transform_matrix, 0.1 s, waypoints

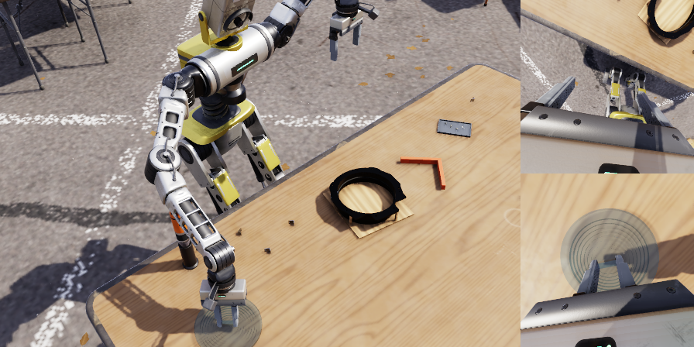R 539 -560 31, 17 -20 -97, -77 -64 -1, 30. L 316 251 364, 0 -1 -100, 0 -100 1, 110. Base. Camera 1128 -946 1188, -53 50 -68, 74 67 -8
right matrix: 0.617 -0.768 0.171 0.539 -0.742 -0.641 -0.197 -0.560 0.261 -0.005 -0.965 0.031; gripper: 0.030
left matrix: 1.000 0.001 -0.004 0.316 0.001 -1.000 -0.007 0.251 -0.004 0.007 -1.000 0.364; gripper: 0.110
base: 0.000 0.000 0.000

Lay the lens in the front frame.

right matrix: 0.618 -0.768 0.171 0.539 -0.742 -0.641 -0.197 -0.560 0.261 -0.005 -0.965 0.055; gripper: 0.000
left matrix: 1.000 -0.001 -0.003 0.316 -0.001 -1.000 -0.007 0.251 -0.003 0.007 -1.000 0.363
